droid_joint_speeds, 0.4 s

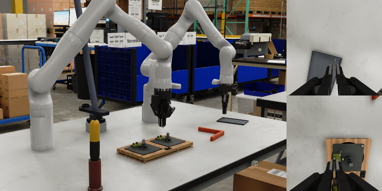R joints 70 41 28 91 -22 53 -125, 360 79 862, -1 0 -100, 100 -1 -1, 5. L joints -84 44 -44 112 44 44 164, 301 656 817, 0 -2 -100, -50 87 -1, 8. Camera 1469 -1156 1275, -69 70 -18, 71 71 1

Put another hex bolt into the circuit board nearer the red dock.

[0.00, 0.00, 0.00, 0.00, 0.00, 0.00, 0.00, 1.00, 0.04, 0.05, 0.07, 0.02, 0.08, -0.08, -0.05, 0.89]
